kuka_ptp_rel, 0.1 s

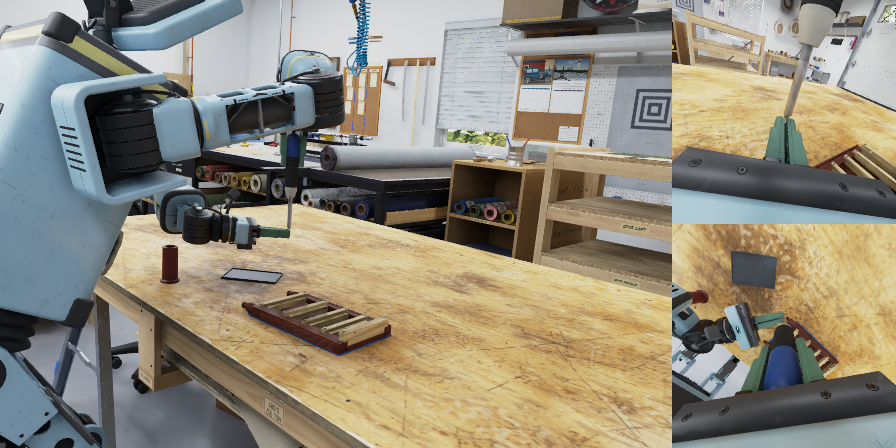R joints 128 15 -84 79 -79 101 5, 532 -48 330, 0 0 -100, 87 -49 0, 32. L joints 90 23 -105 111 -33 -65 -76, 524 -42 153, 87 -49 -7, -49 -87 2, 2. Torso joints 422. Base. Camera -310 -1119 447, 67 72 -19, 74 -67 6

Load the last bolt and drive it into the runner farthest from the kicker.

R: PTP_REL {A1 -0.19, A2 0.05, A3 -0.09, A4 0.13, A5 -0.13, A6 -0.18, A7 0.03}
R: GRIP(0.1)
L: GRIP(3.5)
